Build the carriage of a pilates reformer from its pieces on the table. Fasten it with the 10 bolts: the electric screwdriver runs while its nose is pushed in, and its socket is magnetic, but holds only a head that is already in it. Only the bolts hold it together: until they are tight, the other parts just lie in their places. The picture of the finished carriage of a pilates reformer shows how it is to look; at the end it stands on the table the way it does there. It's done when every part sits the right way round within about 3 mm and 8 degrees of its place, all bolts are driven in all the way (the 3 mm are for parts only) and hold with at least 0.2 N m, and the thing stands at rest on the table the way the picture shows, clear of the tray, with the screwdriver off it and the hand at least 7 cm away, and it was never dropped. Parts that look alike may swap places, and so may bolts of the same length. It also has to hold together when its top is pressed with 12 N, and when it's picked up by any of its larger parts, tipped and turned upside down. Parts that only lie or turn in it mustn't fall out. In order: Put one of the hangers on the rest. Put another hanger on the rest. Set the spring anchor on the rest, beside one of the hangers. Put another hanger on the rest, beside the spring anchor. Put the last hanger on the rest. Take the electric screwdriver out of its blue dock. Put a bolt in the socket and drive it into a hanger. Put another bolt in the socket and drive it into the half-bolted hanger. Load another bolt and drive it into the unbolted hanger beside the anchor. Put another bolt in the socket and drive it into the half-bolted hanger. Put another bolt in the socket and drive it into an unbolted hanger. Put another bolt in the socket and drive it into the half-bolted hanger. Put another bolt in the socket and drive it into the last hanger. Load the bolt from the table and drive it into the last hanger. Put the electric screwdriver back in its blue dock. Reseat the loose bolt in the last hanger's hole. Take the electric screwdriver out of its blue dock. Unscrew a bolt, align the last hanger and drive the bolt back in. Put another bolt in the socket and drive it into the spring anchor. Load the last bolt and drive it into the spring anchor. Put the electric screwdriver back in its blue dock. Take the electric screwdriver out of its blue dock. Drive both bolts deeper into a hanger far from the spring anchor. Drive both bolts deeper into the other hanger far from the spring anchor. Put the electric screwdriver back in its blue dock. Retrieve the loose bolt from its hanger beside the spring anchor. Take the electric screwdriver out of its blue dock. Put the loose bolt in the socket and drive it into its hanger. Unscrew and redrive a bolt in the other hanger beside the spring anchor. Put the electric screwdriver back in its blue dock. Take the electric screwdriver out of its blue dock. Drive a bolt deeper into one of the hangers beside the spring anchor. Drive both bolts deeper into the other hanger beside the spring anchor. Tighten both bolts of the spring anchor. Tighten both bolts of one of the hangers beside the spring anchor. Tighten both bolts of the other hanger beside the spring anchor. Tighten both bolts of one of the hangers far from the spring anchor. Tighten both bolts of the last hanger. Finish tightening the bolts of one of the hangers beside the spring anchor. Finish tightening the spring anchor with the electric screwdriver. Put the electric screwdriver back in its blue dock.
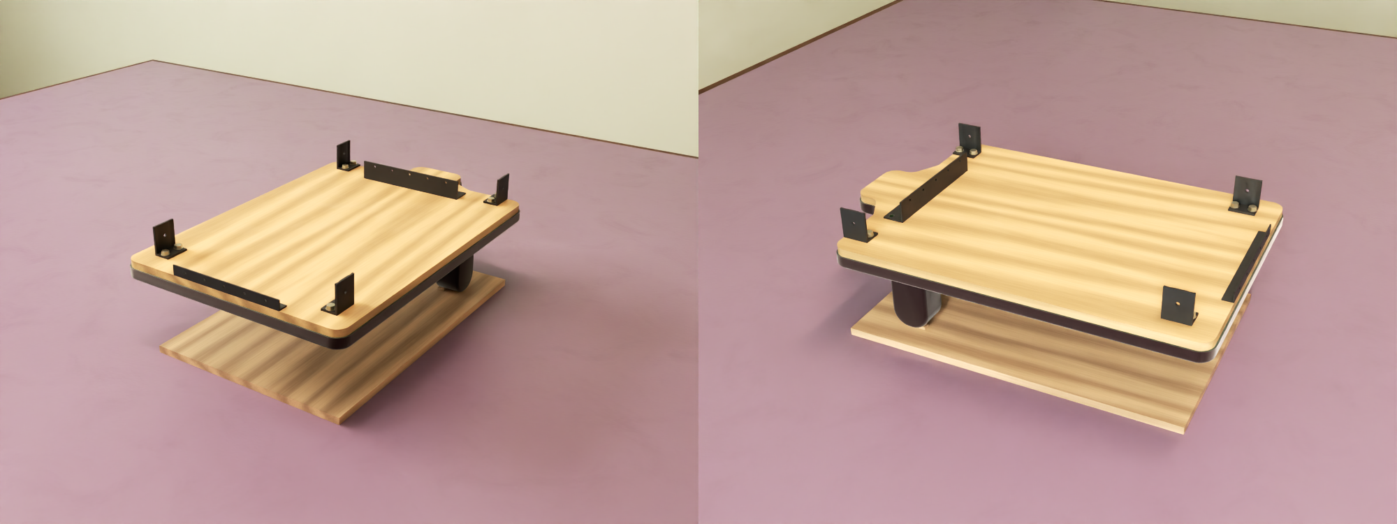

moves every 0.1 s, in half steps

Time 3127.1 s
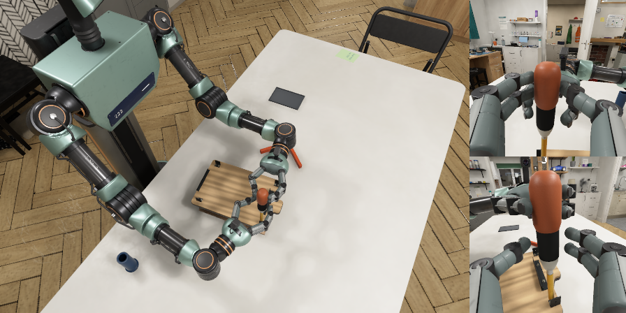C556 R510718352566503575575498434044t500469645i512530647m488530647e406715354 L512706354464498407407501536028t500522644i512477646m488477646e468713455

L498496501
hold
hold
hold
hold
hold
R497498502
hold
hold
Li500526490
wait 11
Lm500525490
hold
hold
hold
hold
hold
hold
Lt500469485
hold
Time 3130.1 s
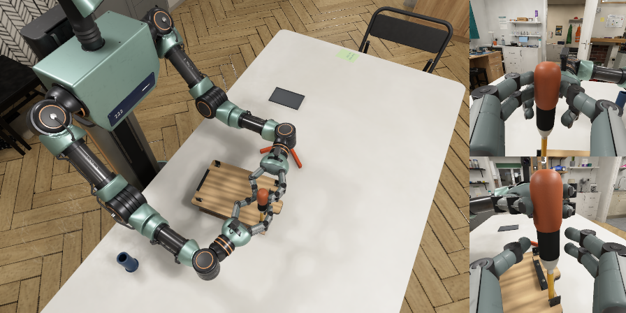C556 R510719352566503575575498434044t500469645i512530647m488530647e406715354 L512706354464498407407501536028t500522644i512477646m488477646e468713455

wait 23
R500498503502500499500
R504498499 L503498500
R508498497502500499500 L509502498
R509500496 L512504496
